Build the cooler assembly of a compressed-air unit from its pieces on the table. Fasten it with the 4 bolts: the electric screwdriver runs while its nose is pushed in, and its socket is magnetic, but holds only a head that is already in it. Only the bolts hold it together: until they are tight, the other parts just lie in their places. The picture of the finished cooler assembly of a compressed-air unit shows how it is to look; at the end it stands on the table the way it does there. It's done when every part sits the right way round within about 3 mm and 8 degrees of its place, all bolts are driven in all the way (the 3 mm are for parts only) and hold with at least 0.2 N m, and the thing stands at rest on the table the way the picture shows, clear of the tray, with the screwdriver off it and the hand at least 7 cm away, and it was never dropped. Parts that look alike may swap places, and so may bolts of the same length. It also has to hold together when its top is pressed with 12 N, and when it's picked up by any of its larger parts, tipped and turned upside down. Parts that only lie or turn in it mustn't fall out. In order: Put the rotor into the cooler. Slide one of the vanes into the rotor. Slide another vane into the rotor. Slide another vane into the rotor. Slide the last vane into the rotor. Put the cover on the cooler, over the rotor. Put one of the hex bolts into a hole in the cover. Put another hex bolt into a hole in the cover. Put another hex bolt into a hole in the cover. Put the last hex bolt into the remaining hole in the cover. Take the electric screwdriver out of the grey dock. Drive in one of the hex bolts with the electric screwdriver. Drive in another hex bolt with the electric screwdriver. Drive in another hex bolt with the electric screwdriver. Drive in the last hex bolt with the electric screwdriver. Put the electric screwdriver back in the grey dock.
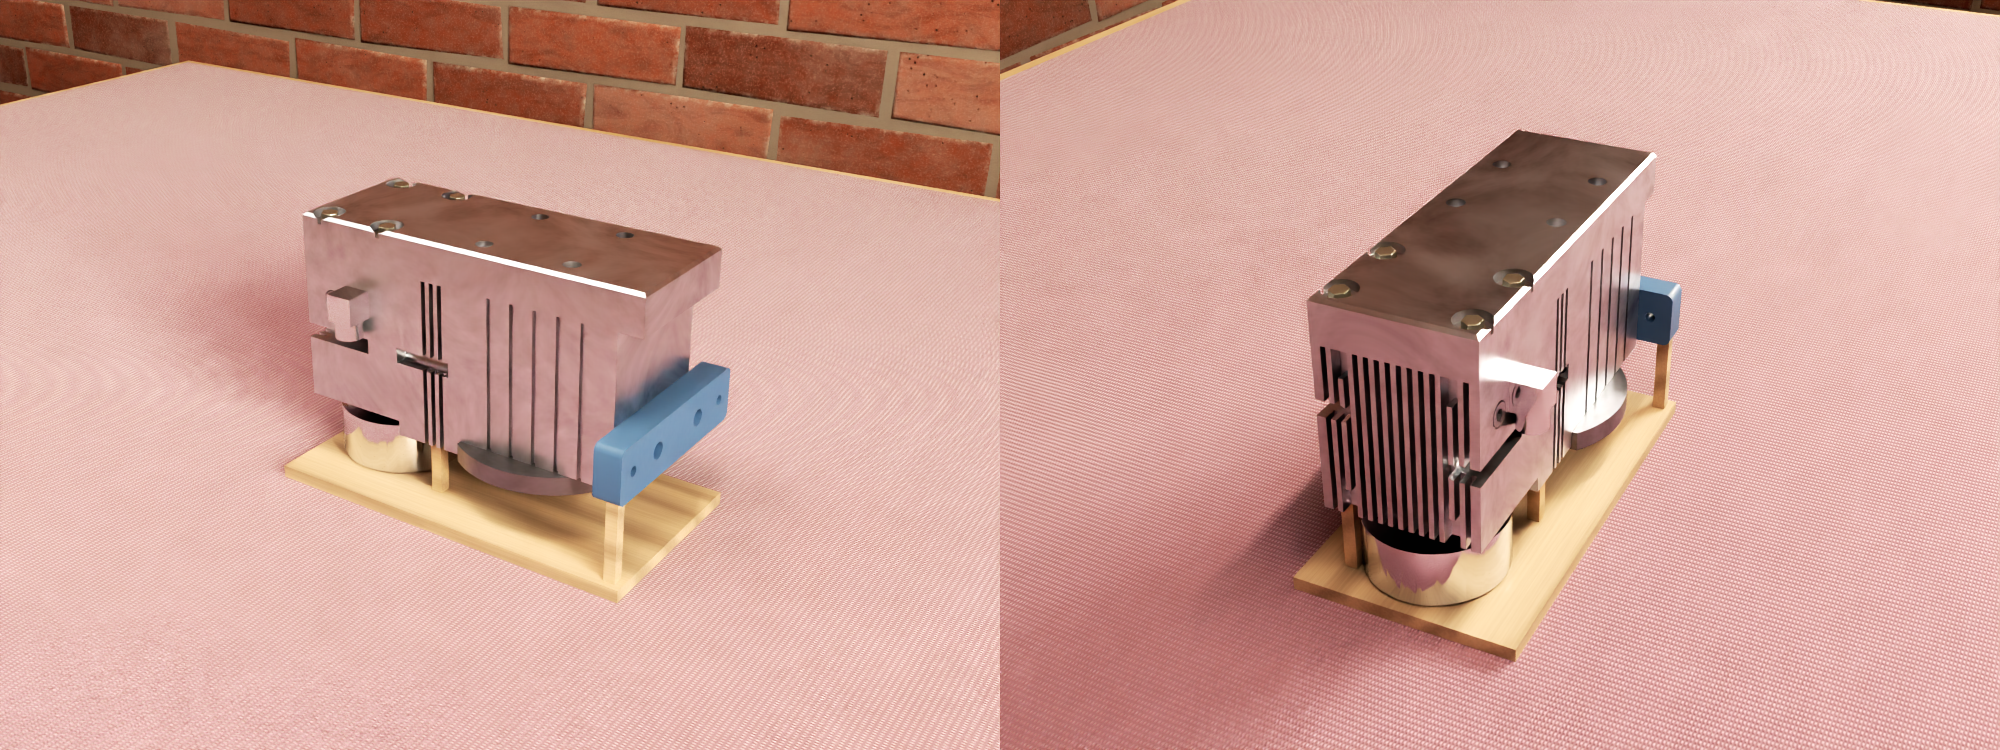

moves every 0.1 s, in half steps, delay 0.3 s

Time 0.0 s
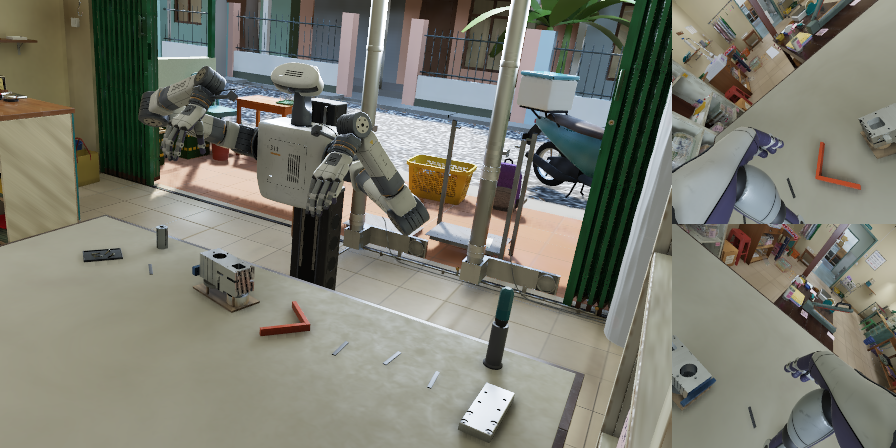C520 R401602660500600500450500413096t515488623i521606624m504606625r487607622l472604602e356585734 L500615607500600500550500587096t515512623i521394624m504394625r487393622l472396602e562629646

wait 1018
R506504500501500496500
R513508500501498489500
R519510500500498481500e494506506
R526514503501498475500
R535514504500498466500e490510514
R544514507502498460500e486514515
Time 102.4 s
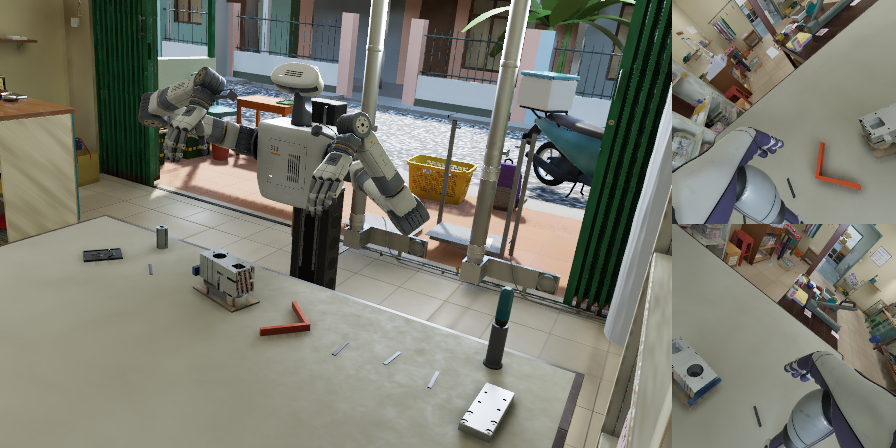C520 R404603660507600500451504413096t515488623i521606624m504606625r487607622l472604602e355586734 L500615607500600500550500587096t515512623i521394624m504394625r487393622l472396602e562629646

R551510509502498451500e484516517
R556506512504500444500e482522518
R560500517508504437500e483526520
R565488520512506429500e482526522
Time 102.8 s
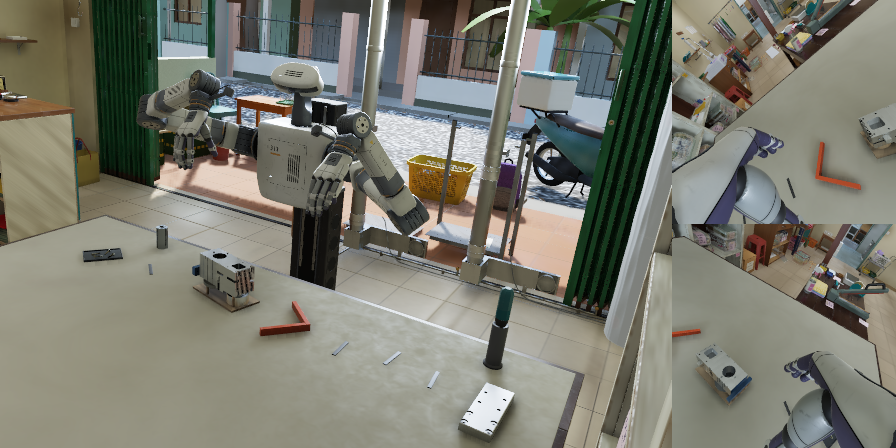C520 R414605662534594502456518412096t515488623i521606624m504606625r487607622l472604602e353589736 L500615607500600500550500587096t515512623i521394624m504394625r487393622l472396602e562629646

R563474522514508423500e480528525
R560458524518512415500e480530529
R551444522525516411500e480532531
R539428519531518405500e481532533
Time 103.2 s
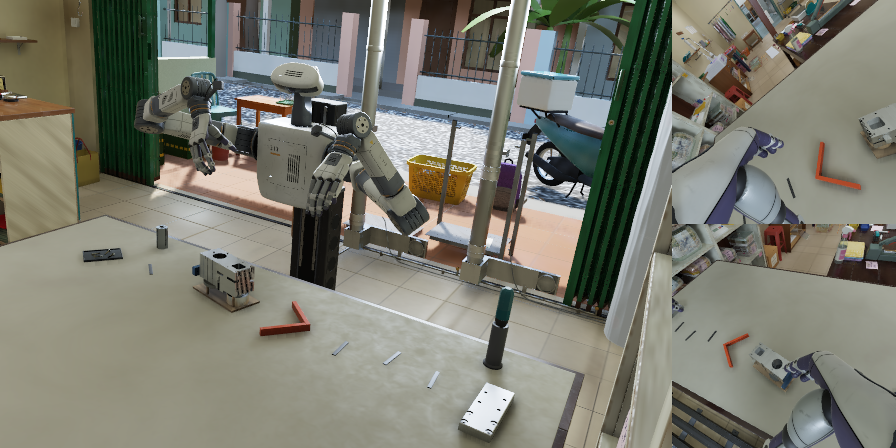C520 R428602666574567505467543416096t515488623i521606624m504606625r487607622l472604602e349594741 L500615607500600500550500587096t515512623i521394624m504394625r487393622l472396602e562629646

R523414514537522401500e481532535
R502404506542524397500e481532539
R477402499545524394500e483534541
R451400490550524390500e484532545
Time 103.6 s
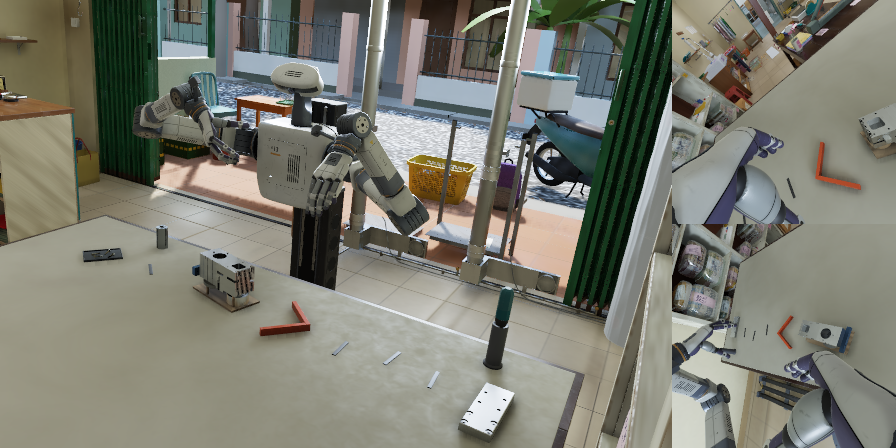C520 R438588670599515503492569428096t515488623i521606624m504606625r487607622l472604602e346598746 L500615607500600500550500587096t515512623i521394624m504394625r487393622l472396602e562629646

R427408481554524391500
R404420473558524390500e487526546
R386440468558524390500
R372462464561526391500
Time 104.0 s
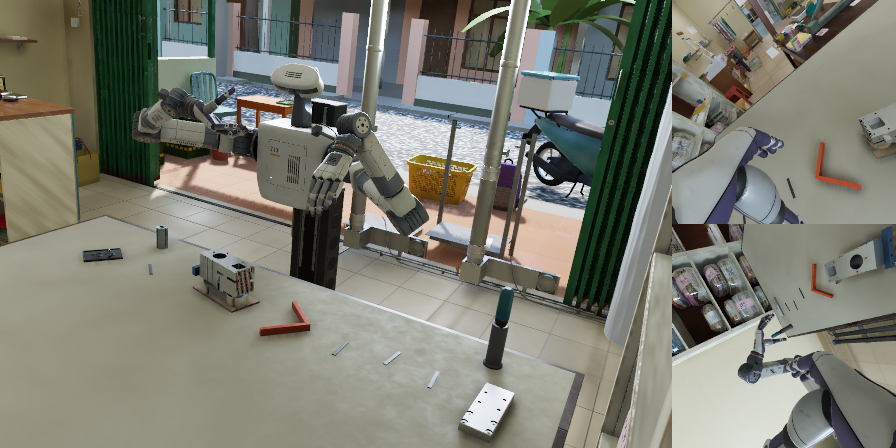C520 R431565668582446479539578452096t515488623i521606624m504606625r487607622l472604602e343604754 L500615607500600500550500587096t515512623i521394624m504394625r487393622l472396602e562630645

R364490464561524391500
R360516468561524393500
R365544477560522396500e496512549
R374566486559524400500e498512547
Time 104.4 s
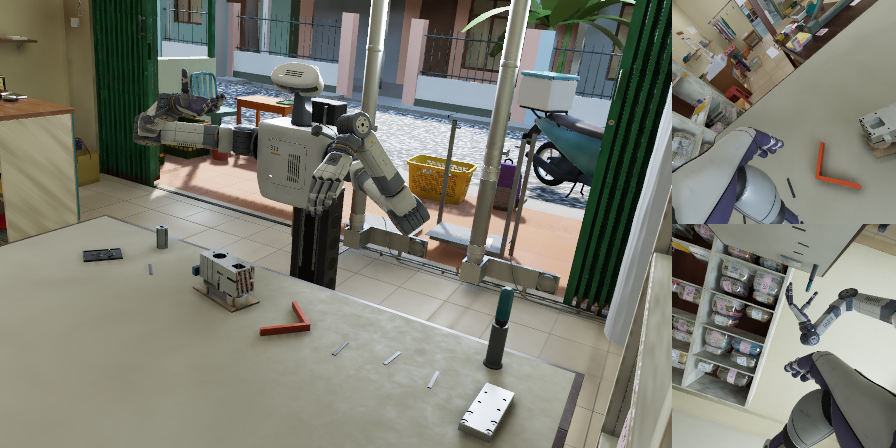C520 R401553658511425435587539469096t515488623i521606624m504606625r487607622l472604602e340610765 L500615607500600500550500587096t515512623i521394624m504394625r487393622l472396602e562629646

R390588496560524404500
R404604507561524406500e501508544
R422616520560522410500
R443622532558522417500e502508539
